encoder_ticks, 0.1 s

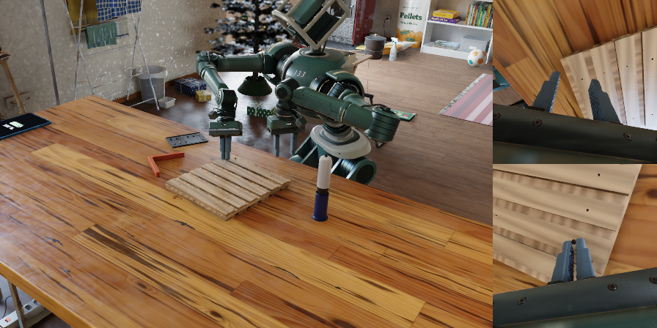R joints 92 15 -98 104 -103 53 -138, 421 112 813, 19 50 -85, 80 -57 -16, 6. L joints 124 81 -107 137 -74 99 -41, 287 298 893, -1 0 -100, 99 -12 -2, 42. Torso joints 245. Base. Camera 965 1601 1592, -34 -82 -45, -93 38 2
3095,2216,935,3226,879,2648,477,6,3463,2971,836,3604,1211,3171,1580,42,245,0,0,2048

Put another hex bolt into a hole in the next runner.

3094,2215,934,3227,876,2647,480,0,3463,2972,836,3606,1209,3171,1583,42,245,0,0,2048
